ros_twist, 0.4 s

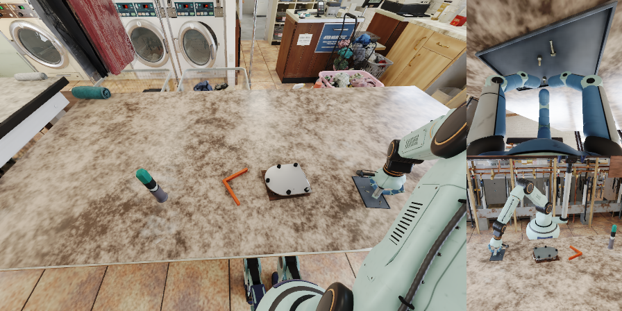R 319 -432 13, -14 -27 -95, 59 -80 14, 15, tips 0 -16 133, 13 8 133, -14 8 133. Base. Camera 57 207 639, 62 -3 -78, -4 -100 0

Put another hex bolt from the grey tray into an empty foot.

twist: {linear: {x: -0.001, y: 0.001, z: -0.014}, angular: {x: 0.00, y: 0.00, z: 0.00}}
gripper: {position: 0.015}
thumb: {thumb_x: 0.000, thumb_y: 0.000, thumb_z: 0.000}
index: {index_x: 0.000, index_y: 0.000, index_z: 0.000}
middle: {middle_x: 0.000, middle_y: 0.000, middle_z: 0.000}
cmd_vel: {linear: {x: 0.000, y: 0.000}, angular: {z: 0.000}}
